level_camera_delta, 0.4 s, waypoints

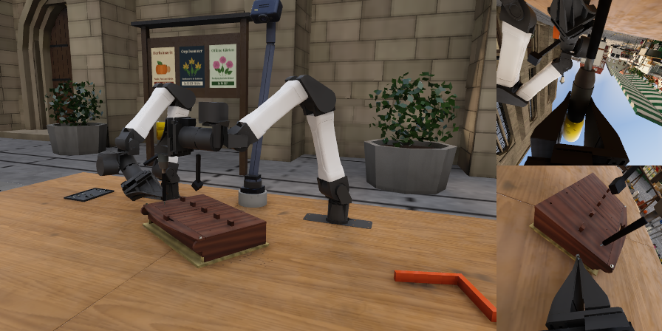R -258 294 1053, 57 56 -60, -20 -61 -77, 2. L -238 149 980, -84 -1 55, -55 -1 -84, 29. Camera 368, 0 19 98, 100 -1 0

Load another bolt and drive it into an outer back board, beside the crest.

R500500500500500500498 L500502500500499500495
